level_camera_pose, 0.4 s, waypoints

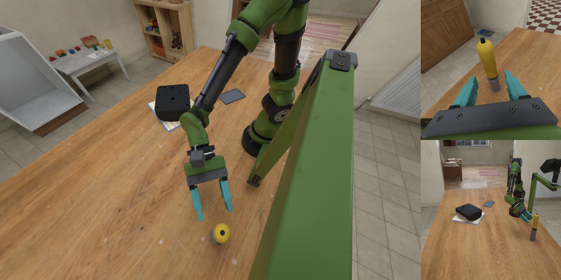R 9 371 63, 22 53 -82, -96 0 -27, 60. Camera 537, 0 81 59, 100 0 0
R502593266522553418404500473060

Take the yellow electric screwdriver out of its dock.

R505600255523554419404500473060
